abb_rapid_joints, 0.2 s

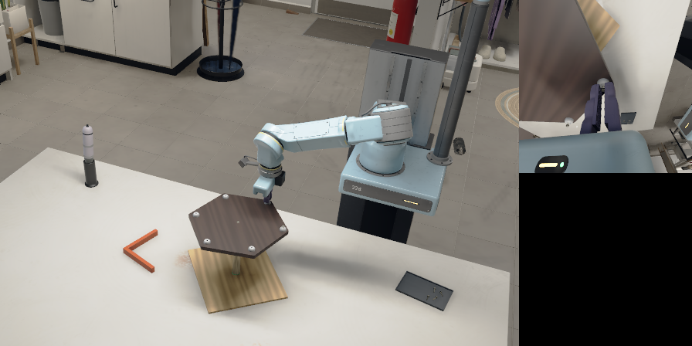R joints -13 63 -75 107 42 82 161, 478 -259 220, -3 0 -100, -100 1 3, 6. Torso joints 589. Base. Camera 1855 178 1266, -79 -27 -56, -36 93 6
MoveAbsJ [-12.8,63.5,-74.8,106.8,42.0,82.4,161.3], vmax, fine, tool0;
g_MoveTo 5.9;
Set_torso [589.3];
Set_base [0.0,0.0,0.0];

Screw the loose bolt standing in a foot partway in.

MoveAbsJ [-12.8,63.6,-74.7,106.8,42.1,82.3,161.3], vmax, fine, tool0;
g_MoveTo 20.0;
